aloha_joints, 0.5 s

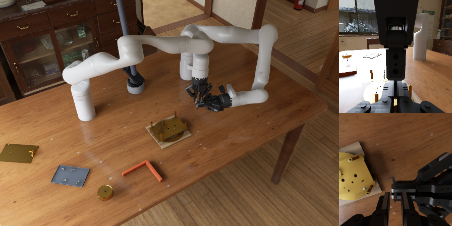R joints 28 56 -60 64 47 82 80, 424 133 178, 0 0 -100, 35 94 0, 16. L joints -38 81 -42 92 -30 74 140, 431 150 134, -34 -94 1, -94 34 0, 4. Camera 1343 -610 1194, -61 39 -69, 53 85 0
[-0.672, 1.407, -0.738, 1.605, -0.529, 1.292, 2.439, 0.04, 0.483, 0.984, -1.050, 1.119, 0.819, 1.437, 1.400, 0.19]

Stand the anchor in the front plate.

[-0.672, 1.407, -0.738, 1.605, -0.529, 1.292, 2.438, 0.00, 0.481, 0.989, -1.047, 1.130, 0.823, 1.424, 1.395, 0.19]
